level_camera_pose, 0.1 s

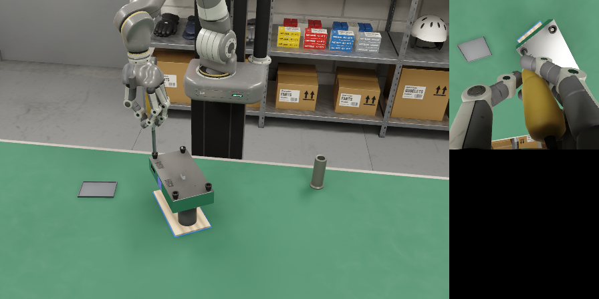R -200 742 1247, 8 100 -5, 95 -9 -29, 19, tips 0 -12 175, 30 2 174, 0 30 180, -30 1 173. Base. Camera 1031, 2 56 83, 100 -3 0
R450686562508600495595491471019t500500500i500500500m500500500r500500500 B500500500

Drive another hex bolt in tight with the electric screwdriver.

R450685562508600495595491471004t500518492i500505502m500465486r500501500
